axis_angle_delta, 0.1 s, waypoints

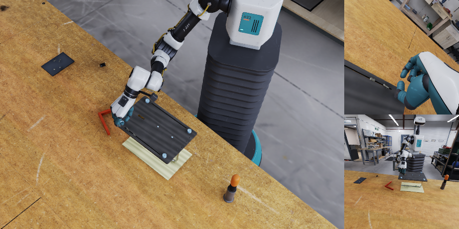R 495 -430 226, 5 -1 -100, 88 -47 5, 1, tips 18 35 106, 19 58 108, 6 44 74, -10 40 66, -21 39 59. Base. Camera 1434 -65 1703, -57 -10 -81, -24 97 5

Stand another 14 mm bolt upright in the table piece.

position: 0.0 1.0 -1.4; rotation: 0.00 0.43 0.90 1.8; gripper: 0.0; thumb: 0.0 0.0 0.0; index: 0.0 0.0 0.0; middle: 0.0 0.0 0.0; ring: 0.0 0.0 0.0; little: 0.0 0.0 0.0
base: 0.0 0.0 0.0
